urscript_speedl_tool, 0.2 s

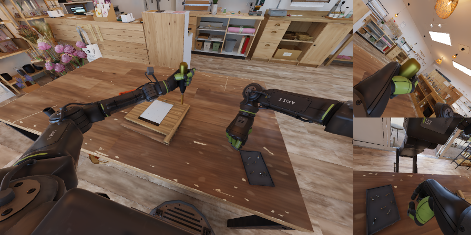R 270 451 252, 23 95 -21, -75 4 -66, 0, tips 17 36 106, 18 57 108, 6 43 74, -10 40 66, -21 39 59. L 91 262 497, 97 -8 -22, -20 19 -96, 0, tips 36 -65 102, 20 -35 72, 6 -33 72, -9 -29 69, -20 -28 68. Base. Head 17 47. Camera 531, 0 73 68, 100 0 0

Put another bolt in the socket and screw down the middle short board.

speedl(in_tool([0.036, 0.021, 0.037, 0.27, -0.11, -0.67]), a=5) # right
rq_move(255) # right
set_thumb([0.000, 0.000, 0.000]) # right
set_index([0.000, 0.000, 0.000]) # right
set_middle([0.000, 0.000, 0.000]) # right
set_ring([0.000, 0.000, 0.000]) # right
set_little([0.000, 0.000, 0.000]) # right
speedl(in_tool([0.000, 0.000, 0.000, 0.00, 0.00, 0.00]), a=5) # left
rq_move(254) # left
set_thumb([0.000, 0.000, 0.000]) # left
set_index([0.000, 0.000, 0.000]) # left
set_middle([0.000, 0.000, 0.000]) # left
set_ring([0.000, 0.000, 0.000]) # left
set_little([0.000, 0.000, 0.000]) # left
set_base([0.000, 0.000, 0.00])
set_head([0.00, 0.00])
